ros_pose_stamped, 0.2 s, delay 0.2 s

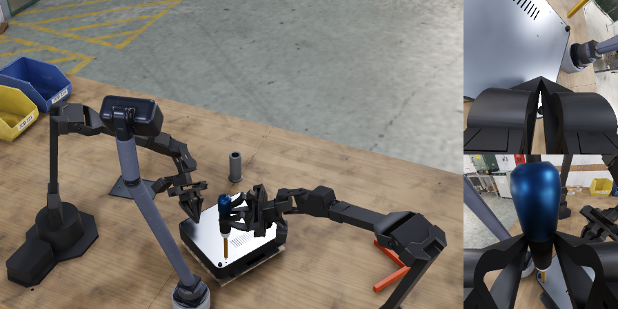R 109 -51 250, -32 88 -34, 94 35 1, 29. L 195 84 104, -51 -49 -71, -85 14 51, 0. Camera -810 -521 1282, 70 34 -63, 42 -91 -2
right_pose: {position: {x: 0.1088, y: -0.0512, z: 0.2498}, orientation: {x: -0.466, y: -0.672, z: -0.331, w: 0.471}}
right_gripper: {position: 0.0290}
left_pose: {position: {x: 0.1953, y: 0.0844, z: 0.1043}, orientation: {x: 0.655, y: -0.653, z: -0.006, w: 0.381}}
left_gripper: {position: 0.0000}

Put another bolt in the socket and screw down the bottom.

right_pose: {position: {x: 0.1082, y: -0.0521, z: 0.2430}, orientation: {x: -0.466, y: -0.671, z: -0.330, w: 0.473}}
right_gripper: {position: 0.0240}
left_pose: {position: {x: 0.1947, y: 0.0851, z: 0.1044}, orientation: {x: 0.655, y: -0.652, z: -0.008, w: 0.381}}
